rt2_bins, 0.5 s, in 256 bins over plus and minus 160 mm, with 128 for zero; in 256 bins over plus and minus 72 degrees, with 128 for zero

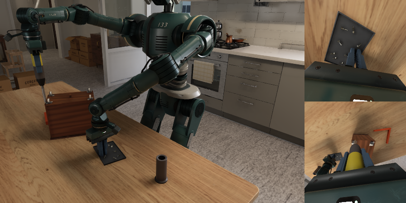R 603 -196 341, -1 0 -100, -17 -99 0, 37. L 491 88 16, 0 0 -100, 100 4 0, 7. Base. Camera 886 822 577, -63 -68 -38, -74 68 1

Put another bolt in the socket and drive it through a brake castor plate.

0 128 128 130 128 128 128 253 128 128 127 128 128 128 255 128 128 128
